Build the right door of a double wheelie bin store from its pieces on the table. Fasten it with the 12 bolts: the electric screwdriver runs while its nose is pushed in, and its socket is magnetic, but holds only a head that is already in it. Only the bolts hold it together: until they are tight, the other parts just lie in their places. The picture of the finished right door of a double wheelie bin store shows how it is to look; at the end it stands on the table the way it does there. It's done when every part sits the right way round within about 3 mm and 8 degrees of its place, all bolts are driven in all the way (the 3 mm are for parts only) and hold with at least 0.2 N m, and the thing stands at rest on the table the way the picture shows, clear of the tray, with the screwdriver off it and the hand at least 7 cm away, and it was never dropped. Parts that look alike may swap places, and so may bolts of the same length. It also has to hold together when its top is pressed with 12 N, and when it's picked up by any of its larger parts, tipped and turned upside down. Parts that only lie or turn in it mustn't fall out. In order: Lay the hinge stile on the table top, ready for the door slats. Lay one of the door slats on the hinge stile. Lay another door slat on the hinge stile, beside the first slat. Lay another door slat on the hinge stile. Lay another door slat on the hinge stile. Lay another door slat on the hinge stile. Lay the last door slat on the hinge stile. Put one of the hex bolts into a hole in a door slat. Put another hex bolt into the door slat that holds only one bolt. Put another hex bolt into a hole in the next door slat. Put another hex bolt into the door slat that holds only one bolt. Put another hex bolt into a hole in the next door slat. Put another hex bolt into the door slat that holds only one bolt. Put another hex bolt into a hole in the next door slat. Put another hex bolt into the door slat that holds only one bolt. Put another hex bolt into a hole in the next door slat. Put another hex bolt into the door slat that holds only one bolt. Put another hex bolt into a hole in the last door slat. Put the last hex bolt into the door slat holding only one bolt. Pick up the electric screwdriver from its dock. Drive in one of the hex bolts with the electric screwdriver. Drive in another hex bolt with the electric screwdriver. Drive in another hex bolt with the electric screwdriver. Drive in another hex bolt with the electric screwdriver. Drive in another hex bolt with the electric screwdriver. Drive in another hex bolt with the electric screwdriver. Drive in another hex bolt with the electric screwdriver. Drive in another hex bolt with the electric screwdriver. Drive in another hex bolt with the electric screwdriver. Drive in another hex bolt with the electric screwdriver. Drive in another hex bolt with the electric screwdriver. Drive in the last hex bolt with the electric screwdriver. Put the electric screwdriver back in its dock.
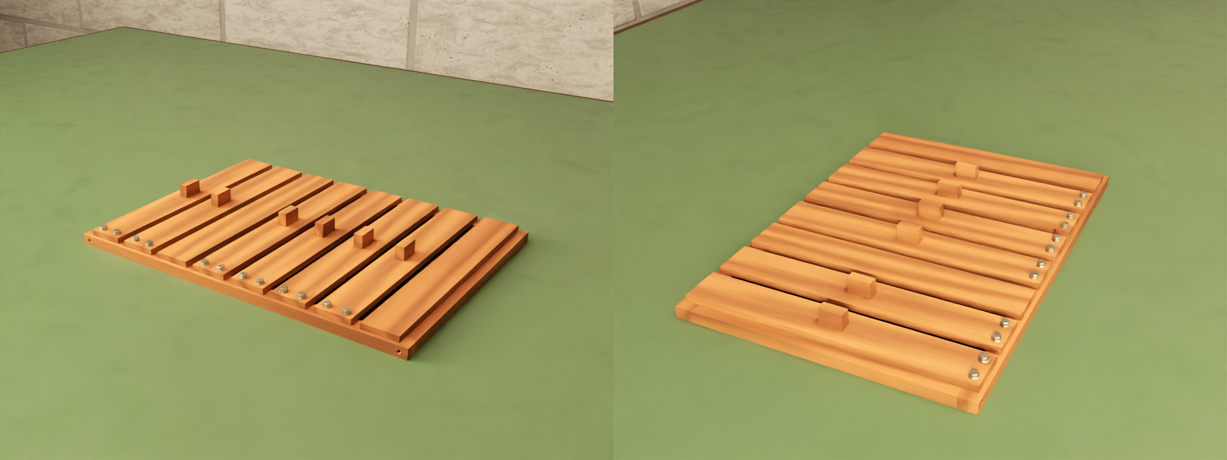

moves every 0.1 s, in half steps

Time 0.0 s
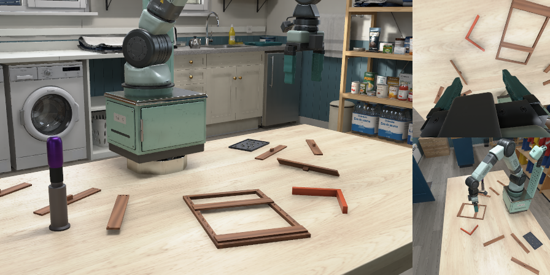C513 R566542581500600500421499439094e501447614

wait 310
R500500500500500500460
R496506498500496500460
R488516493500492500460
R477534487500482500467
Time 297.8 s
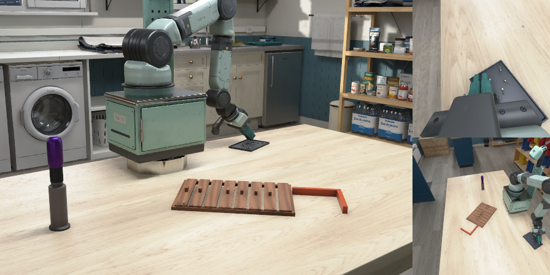C513 R547614722559571538554500416006e512491701

R531470456497514510500
R542474438495520512500
R546480422497524516500
R547486410497526518500
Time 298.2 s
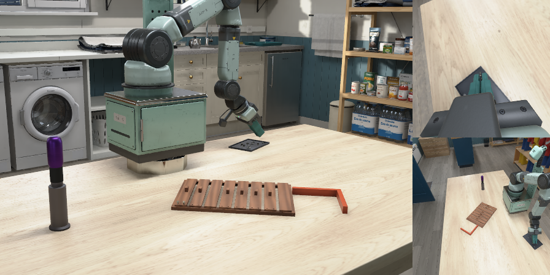C513 R555609709557577529542503409006e517482691

R545492404497526518500
R541496404497526516500
R540500402499526516500
R536504402499526518500
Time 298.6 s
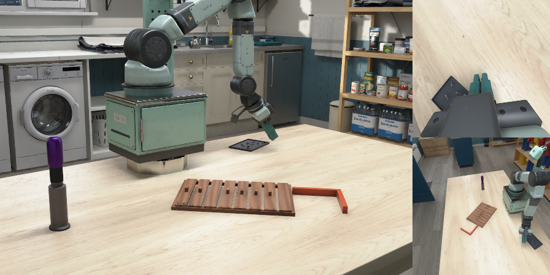C513 R565608688551585517523505403006e525477675

R530508400499526518500
R526508397501528518500
R520502397503528518500
R516496399503526516500
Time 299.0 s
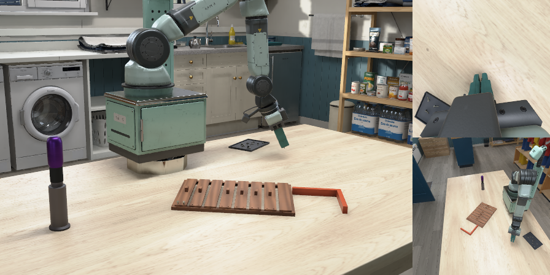C513 R571609666541591508501508400006e531476658

R512498400503528516500
R505502402503528518500
R497500402503526518500
R492498397505528516500
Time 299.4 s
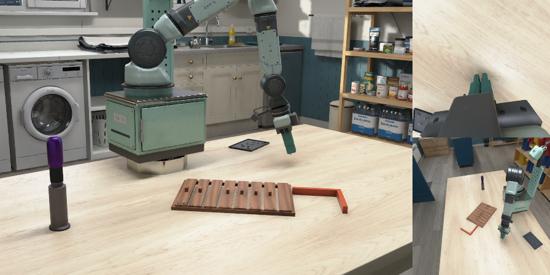C513 R572608644529596502480509402006e533474640

R489500403507528516500
R486502397507528516500
R480504401507528516500
R476502400509528517500
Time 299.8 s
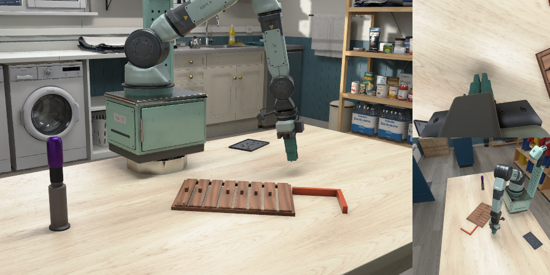C513 R569609622518598502458510410006e532474621

R469502402509528517500
R463502406509528515500
R457502407509530515500
R453502411511530515500
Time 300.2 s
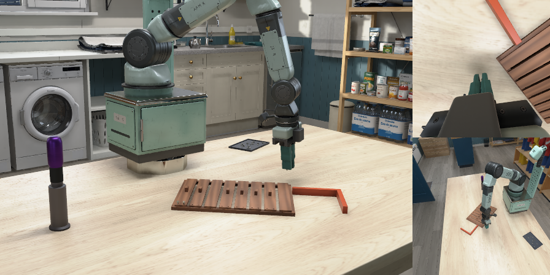C513 R562609601507600507438510422006e527476603

R449500415511528515500
R446498419513528515500
R444500421513530513500
R440504425513530513500
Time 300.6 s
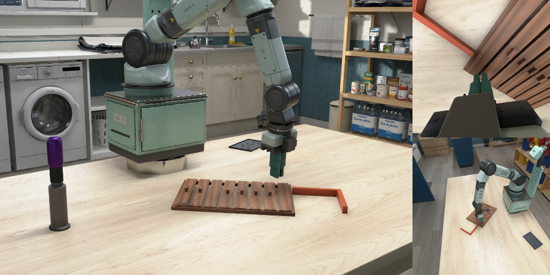C513 R550609582499599516421509439006e519478587

R440504431513528513500
R436500434515528511500
R433494436515528511500
R430492434515530511500
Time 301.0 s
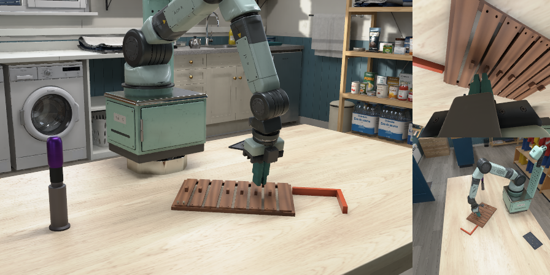C513 R536609567495596527409507458006e509481575

R427494440516530509500
R421496445518530509500
R417498451518530507500
R416498455518530507500
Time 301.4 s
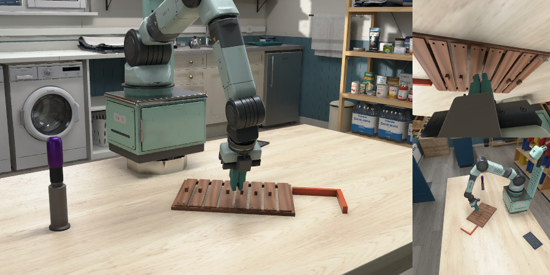C513 R519608555497591540402505481006e498484565

R410500455520530507500
R414504459518528505500
R418510465516526505500
R429514474514522503500
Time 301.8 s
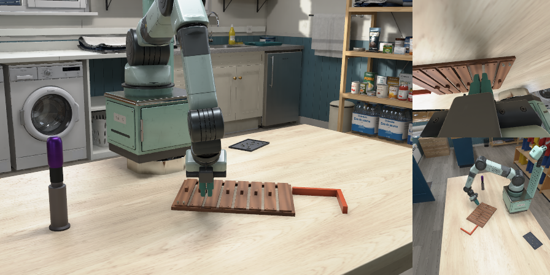C513 R500609546503585553400501503006e484490556

R453518483510516503500
R472520490506510502500
R492518498
R498512500
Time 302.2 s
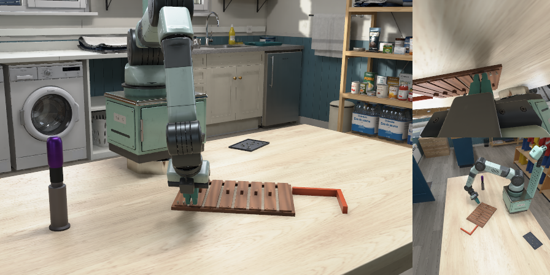C513 R493612543506582557401500512006e480495552

R500506500
hold
hold
hold
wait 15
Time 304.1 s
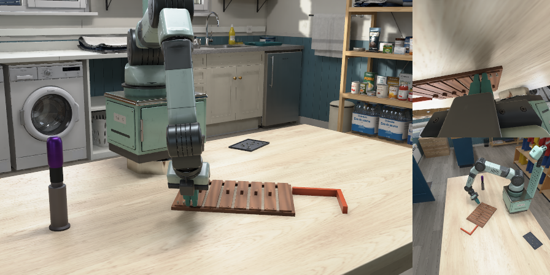C513 R493613543506582556401500511006e480496552

R500504500
R500508500
R502508500
R502506500
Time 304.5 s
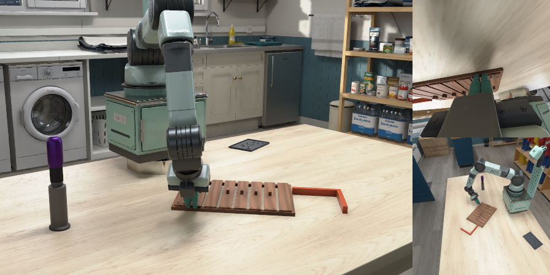C513 R493615543506582556401500511006e480497552

R500504500
hold
R500502502
R500502502
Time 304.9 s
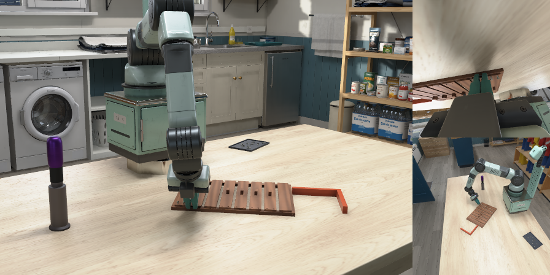C513 R493615544506582556401500511006e480497551

R500504502
hold
R500506502
hold
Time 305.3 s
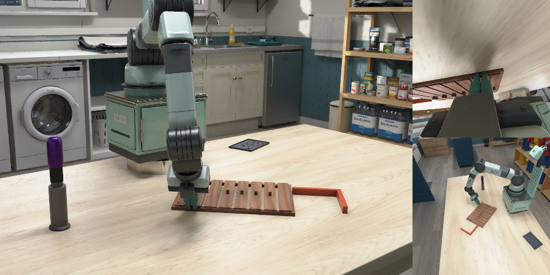C513 R493615544506582557401500511006e480497551

R502506502500500500500
hold
hold
hold
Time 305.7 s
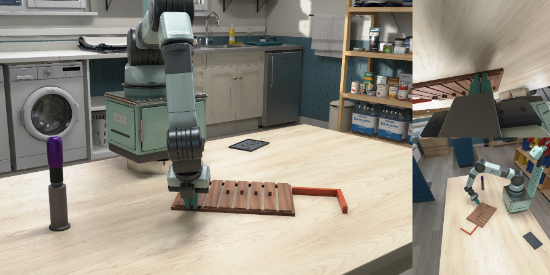C513 R493615544506582557401499511006e480498551

hold
hold
hold
R500500504
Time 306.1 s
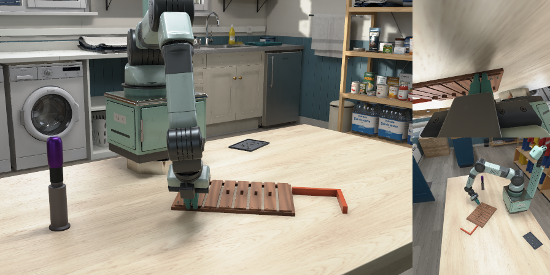C513 R493615544506582557401499511006e480498551

hold
hold
R500502500
hold
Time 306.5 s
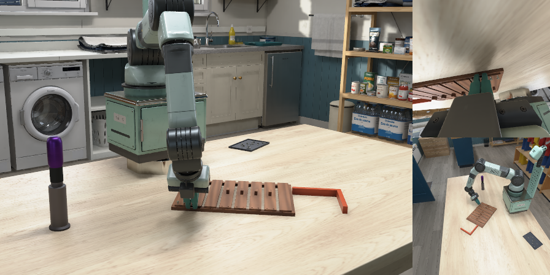C513 R493615544506582557401500511006e480497551

R500504500
R500504500
hold
hold
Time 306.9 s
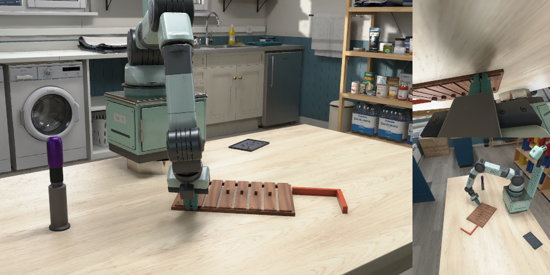C513 R493616544506582557401500511006e480498551

R498502500
hold
R500500500
hold
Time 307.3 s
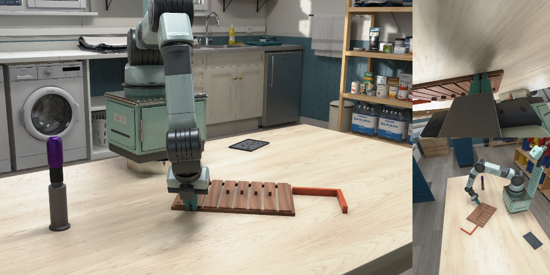C513 R493616544506582557401500511006e480498551

hold
hold
hold
R500500500500500500515
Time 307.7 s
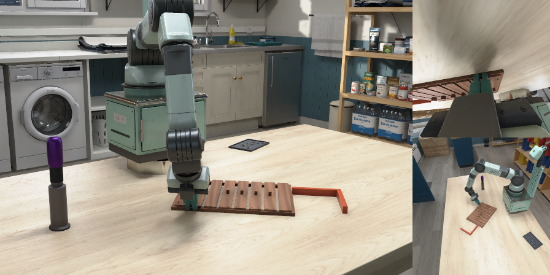C513 R493616544506582557401500511006e480498551

R500500500500500500504
hold
hold
hold
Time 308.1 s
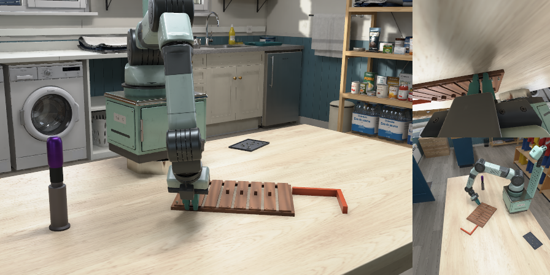C513 R493616544506582557401500511010e480498551

hold
hold
hold
hold
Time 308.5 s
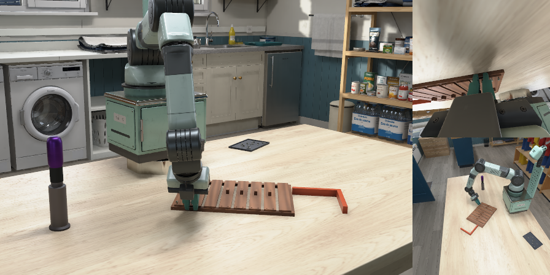C513 R493616544506582557401500511010e480498551

hold
hold
hold
hold
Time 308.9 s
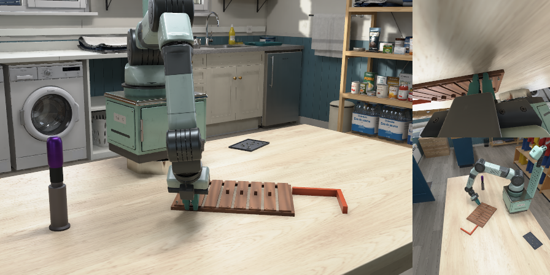C513 R493616544506582557401500511010e480498551

hold
hold
hold
hold
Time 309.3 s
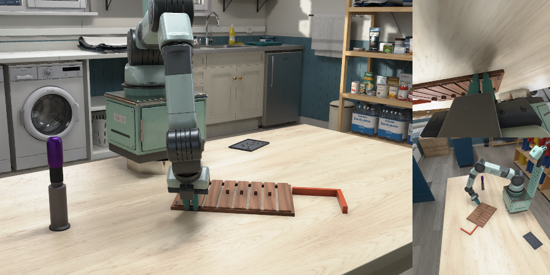C513 R493616544506582557401500511010e480498551

hold
hold
hold
hold
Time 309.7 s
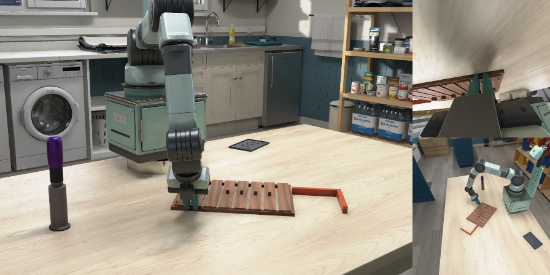C513 R493616544506582557401500511010e480498551

hold
hold
hold
hold
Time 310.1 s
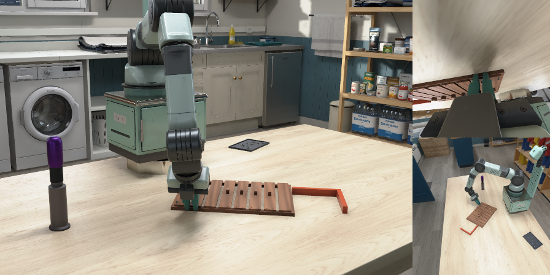C513 R493616544506582557401500511010e480498551

hold
hold
hold
hold
